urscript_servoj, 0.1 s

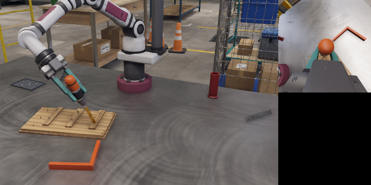R joints 16 52 68 9 99 -122, 471 22 920, -8 68 -73, 86 -32 -39, 35. Camera 1176 582 1318, -82 -39 -41, -42 91 -1
servoj([0.2813, 0.9055, 1.1904, 0.1548, 1.7262, -2.1269])
rq_move(145)

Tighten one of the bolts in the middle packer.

servoj([0.2826, 0.8907, 1.1962, 0.1567, 1.7354, -2.1278])
rq_move(255)
